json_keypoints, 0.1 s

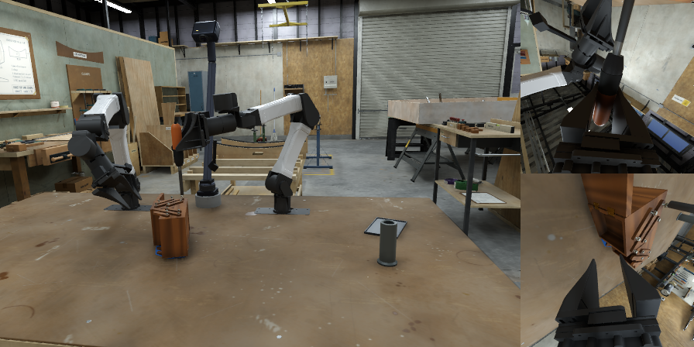R 390 -96 129, 13 61 -78, -25 78 57, 40. L 323 25 273, 69 -72 -10, 72 69 0, 29. Camera 1331 450 419, -96 -17 -21, -17 99 -3
{"right": {"points": [373.6, -169.3, 222.8, 397.3, -120.1, 111.8, 382.2, -72.8, 145.9]}, "left": {"points": [240.3, 111.2, 284.2, 340.6, 41.8, 272.7, 304.8, 7.7, 272.8]}}

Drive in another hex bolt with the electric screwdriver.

{"right": {"points": [373.8, -169.1, 222.8, 397.4, -119.9, 111.8, 382.2, -72.6, 145.9]}, "left": {"points": [240.7, 110.8, 283.4, 337.3, 37.9, 271.6, 308.8, 10.8, 271.6]}}
